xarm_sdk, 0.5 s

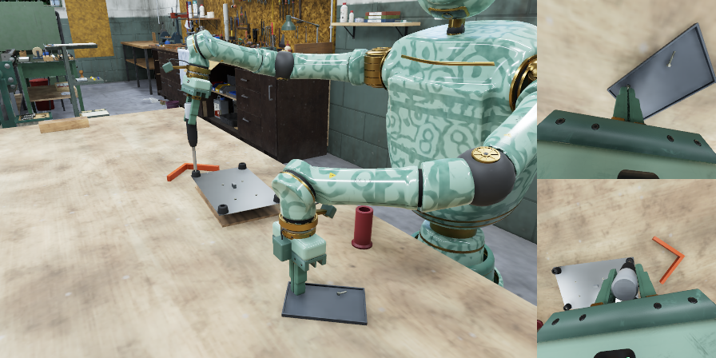R 612 -478 981, 27 0 -96, 0 -100 0, 31. L 614 121 775, 0 1 -100, -1 100 1, 1. Base. Camera 958 655 1251, -44 -82 -37, -88 48 -2
right.set_servo_cartesian([611.8, -477.7, 981.4, -179.9, -15.5, -0.1])
right.set_gripper_position(241)
left.set_servo_cartesian([614.5, 121.3, 775.0, 179.5, 0.0, -179.2])
left.set_gripper_position(7)
base.move(0.0, 0.0, 0.0)

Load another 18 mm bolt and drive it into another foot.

right.set_servo_cartesian([612.5, -477.4, 976.1, -179.9, -15.4, -0.1])
right.set_gripper_position(4)
left.set_servo_cartesian([614.3, 121.9, 774.4, 179.5, 0.0, -179.2])
left.set_gripper_position(25)
base.move(0.0, 0.2, 0.0)
